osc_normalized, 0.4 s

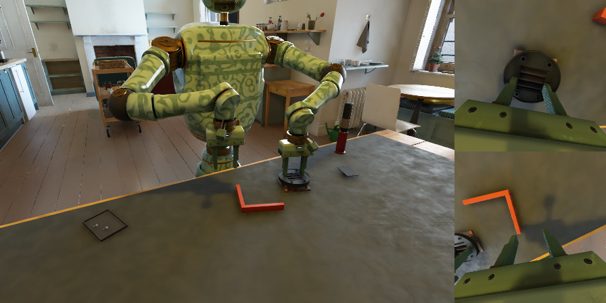R 427 -180 878, 0 0 -100, -35 -94 0, 52. L 471 70 804, 0 1 -100, -34 -94 -1, 52. Base. Camera 1074 -507 1252, -81 42 -41, 46 89 -1

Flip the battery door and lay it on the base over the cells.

[0.000, 0.000, 0.000, 0.000, 0.000, 0.000, 0.06, -0.002, 0.003, 0.016, 0.000, 0.000, 0.000, -0.16, 0.000, 0.000, 0.000]
